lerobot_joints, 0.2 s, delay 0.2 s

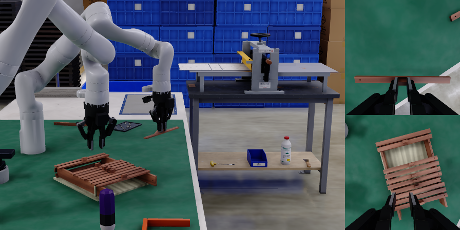R joints -8 30 -53 110 18 48 65, 370 -86 167, -7 18 -98, 89 45 2, 28. L joints 28 52 57 89 -47 66 -101, 583 360 100, 1 0 -100, 63 77 0, 17. Camera 584 -1731 669, 2 97 -24, 100 -2 0
{"right_j1.pos": -7.5, "right_j2.pos": 30.5, "right_j3.pos": -52.7, "right_j4.pos": 110.2, "right_j5.pos": 18.2, "right_j6.pos": 47.9, "right_j7.pos": 64.7, "right_grip.pos": 33, "left_j1.pos": 27.7, "left_j2.pos": 51.7, "left_j3.pos": 57.4, "left_j4.pos": 89.0, "left_j5.pos": -46.8, "left_j6.pos": 65.6, "left_j7.pos": -100.7, "left_grip.pos": 20}

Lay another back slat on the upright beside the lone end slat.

{"right_j1.pos": -34.9, "right_j2.pos": 30.1, "right_j3.pos": -60.0, "right_j4.pos": 116.7, "right_j5.pos": 8.8, "right_j6.pos": 44.8, "right_j7.pos": 78.0, "right_grip.pos": 33, "left_j1.pos": 32.6, "left_j2.pos": 45.1, "left_j3.pos": 53.6, "left_j4.pos": 95.1, "left_j5.pos": -40.5, "left_j6.pos": 61.3, "left_j7.pos": -82.4, "left_grip.pos": 13}
